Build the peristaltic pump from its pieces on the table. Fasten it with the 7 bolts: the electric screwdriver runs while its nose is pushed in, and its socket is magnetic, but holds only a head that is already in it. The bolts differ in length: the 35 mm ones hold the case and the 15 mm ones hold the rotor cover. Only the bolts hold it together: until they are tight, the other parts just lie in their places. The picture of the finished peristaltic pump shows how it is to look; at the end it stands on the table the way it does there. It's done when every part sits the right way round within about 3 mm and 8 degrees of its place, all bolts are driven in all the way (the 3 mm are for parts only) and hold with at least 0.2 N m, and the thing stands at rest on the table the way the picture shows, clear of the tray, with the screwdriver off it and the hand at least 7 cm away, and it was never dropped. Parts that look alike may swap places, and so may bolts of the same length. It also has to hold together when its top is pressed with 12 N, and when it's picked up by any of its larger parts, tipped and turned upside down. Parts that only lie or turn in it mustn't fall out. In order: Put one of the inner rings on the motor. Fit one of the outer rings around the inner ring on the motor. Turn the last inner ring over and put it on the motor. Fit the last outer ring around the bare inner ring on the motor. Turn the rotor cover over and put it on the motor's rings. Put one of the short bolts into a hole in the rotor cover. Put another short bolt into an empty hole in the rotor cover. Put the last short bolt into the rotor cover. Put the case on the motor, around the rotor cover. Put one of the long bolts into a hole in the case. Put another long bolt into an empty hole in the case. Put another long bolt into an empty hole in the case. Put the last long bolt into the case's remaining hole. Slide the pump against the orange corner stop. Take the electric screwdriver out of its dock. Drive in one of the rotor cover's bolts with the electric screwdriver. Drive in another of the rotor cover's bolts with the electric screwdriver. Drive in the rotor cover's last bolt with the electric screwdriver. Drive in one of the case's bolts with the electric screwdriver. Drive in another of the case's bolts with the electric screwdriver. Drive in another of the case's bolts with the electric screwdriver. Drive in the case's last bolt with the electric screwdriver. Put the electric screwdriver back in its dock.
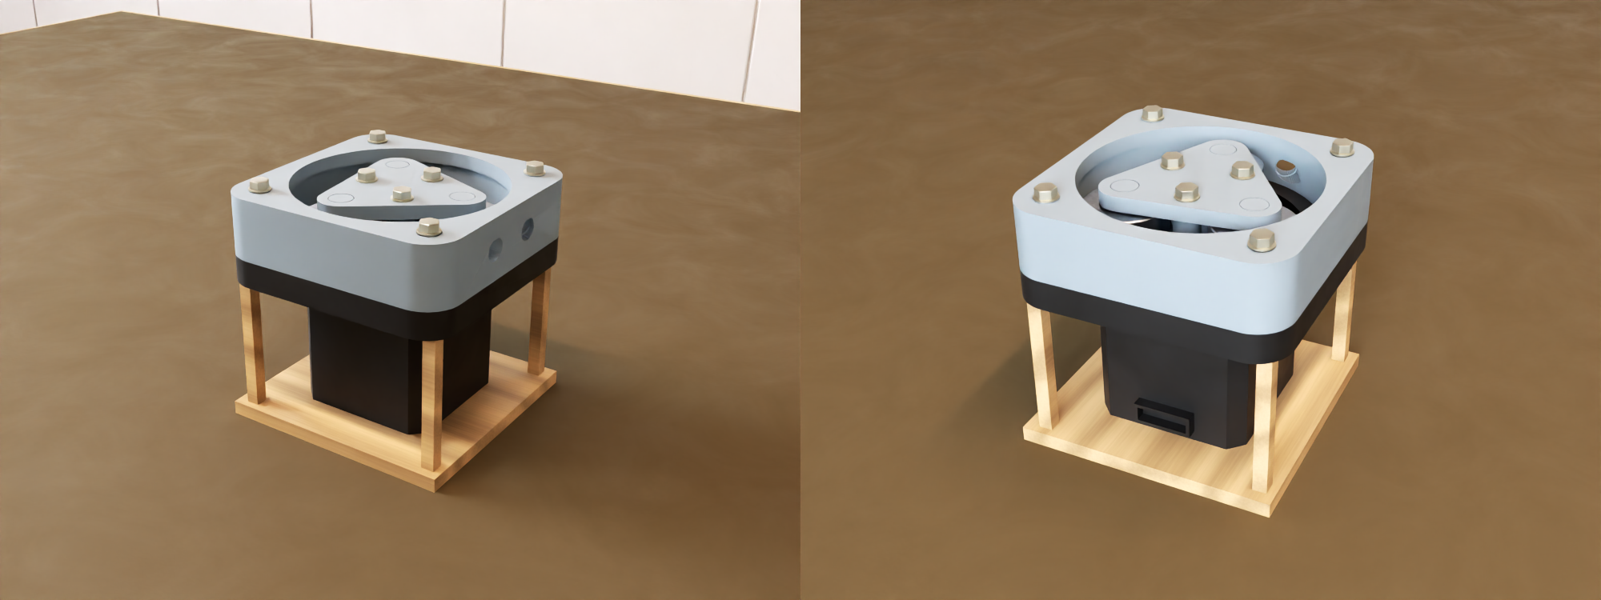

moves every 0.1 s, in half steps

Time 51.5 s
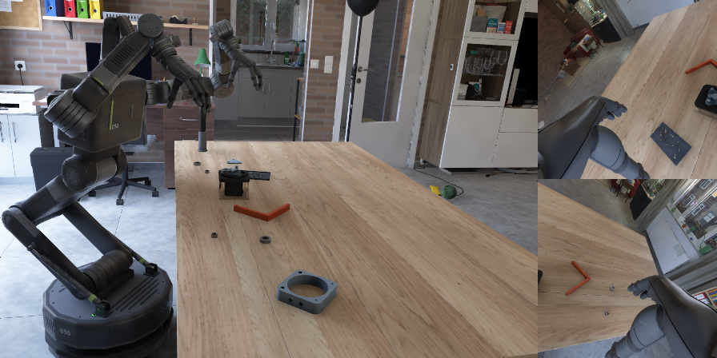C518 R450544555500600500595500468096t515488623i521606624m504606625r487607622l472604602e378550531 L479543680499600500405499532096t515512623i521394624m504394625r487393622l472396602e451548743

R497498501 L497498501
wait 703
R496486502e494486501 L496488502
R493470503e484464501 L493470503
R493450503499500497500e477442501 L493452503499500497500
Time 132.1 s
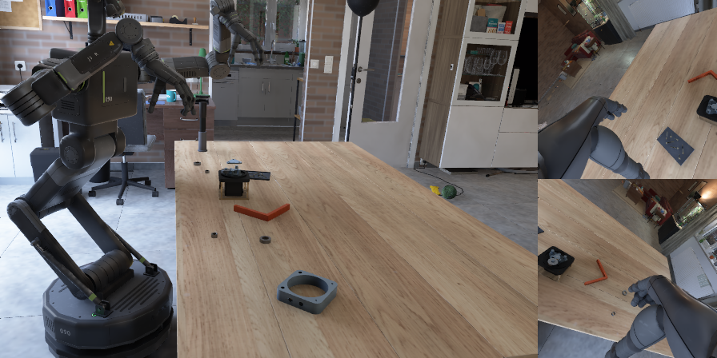C518 R439547553500600500600500502083t515488623i518605624m505566614r487573618l473585608e355543526 L479520680499600500405499532096t515512623i521394624m504394625r487393622l472396602e447528740

Rm502467457r503453448l507442463
Rm501488474l505468455
Rr501497481
Rm500499495l500501488
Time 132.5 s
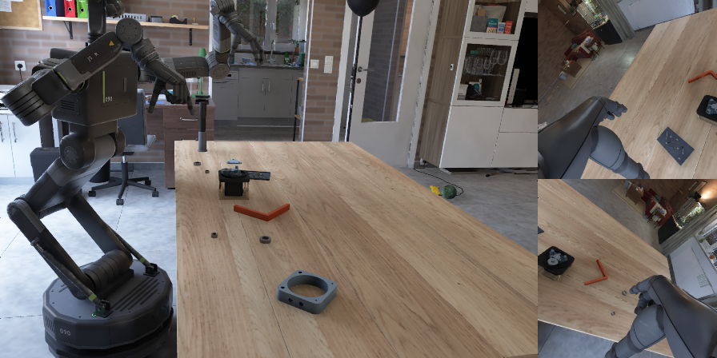C518 R439547553500600500600500502071t515488623i515604624m506544578r490539570l479539564e355543526 L479520680499600500405499532096t515512623i521394624m504394625r487393622l472396602e447528740

Rr500501496l501500495
Rr500501496l500500497
hold
R498500503t500503501i500497501 L496498502e497496508
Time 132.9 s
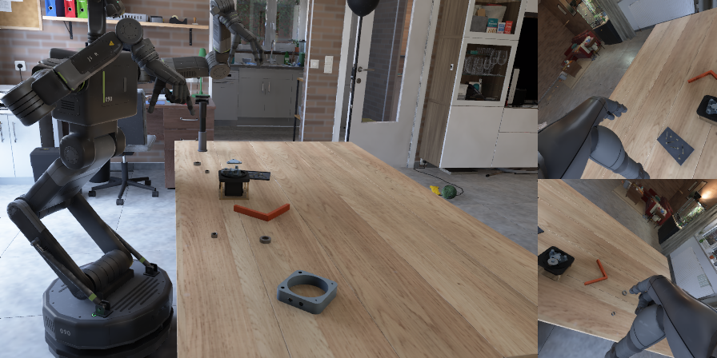C518 R439547553500600500600500502071t515488623i515604624m506544574r490540566l479539560e355543526 L479520680499600500405499532096t515512623i521394624m504394625r487393622l472396602e447528740

R496504512500498500500t500509501i500491501 L488500506
R497508525500496500500t500511501i500488501 L479502510498502499500e488494524
R497514539500492500500t500512500 L464502517498504499500e481492538
R498526555500488500500t500512500i500496498 L451506525500508500500e473490549
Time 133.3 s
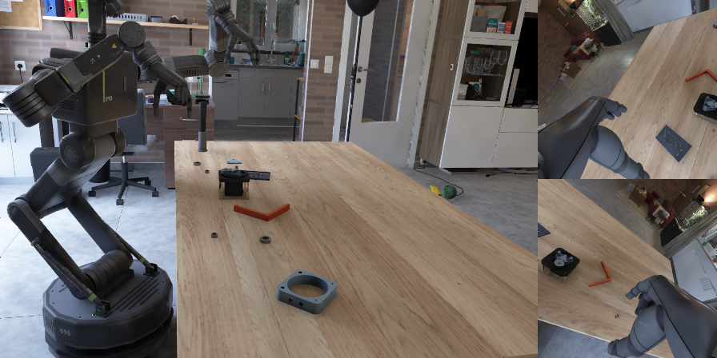C518 R439550559500600500600500506051t515501624i515590626m506544574r490540566l478539560e355543527 L474521682499600499406500534096t515512623i521394624m504394625r487393622l472396602e444526745

R502536574500484500500t500513500i500494499e522524510 L440514531500510500500e465492561
R505538588501480498500t500514500i500489500 L434520532500512500500e454490573
R503548594500478500500t500512500i500488500 L439534536500514500500e446498577
R500546595500478500500t500510500i500488500 L452542535500516500500
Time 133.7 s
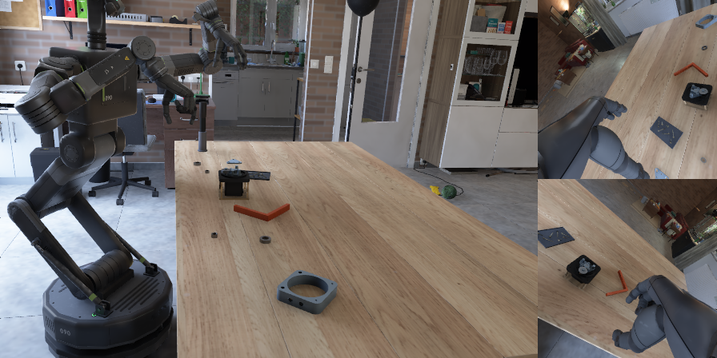C518 R440559577500600500598500520029t515517624i515579626m506544574r490540566l478539560e361548529 L462526689500600500410500543096t515512623i521394624m504394625r487393622l472396602e436525759

R500550595500478500500t500509500i500488500 L470560530499518502500
R503546594501480498500t500498500i500498500 L492570522499518502500
R503546594500478500500t501507498i501491498m500500499r500500499l501501498 L516572511499516502500
R502546596502478501500t501518496i502481495m500500497r500500497l501500497 L537572503500514500500
